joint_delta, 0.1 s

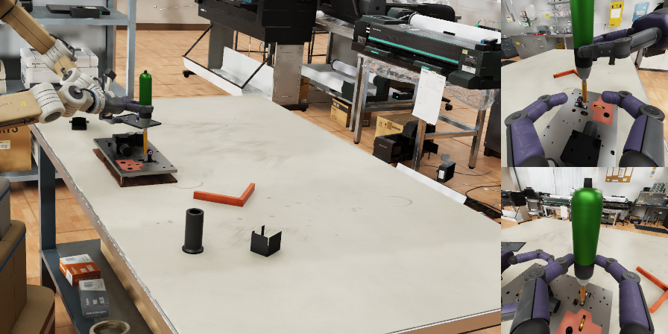R joints 32 31 -35 98 -25 -12 135, 557 -104 958, 70 69 -19, 70 -71 2, 27, tips 0 -22 145, 0 21 146. L joints 45 18 -79 88 13 -19 137, 519 -56 903, 69 -70 -17, -71 -70 0, 47, tips 0 32 130, 0 -32 130. Torso joints 473. Base. Camera 765 -1979 1457, 5 94 -33, 100 -2 8

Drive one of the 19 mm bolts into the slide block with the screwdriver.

R541495504499461474539485t500527488i500460478 L505498505481491515508499t500500500i500500500
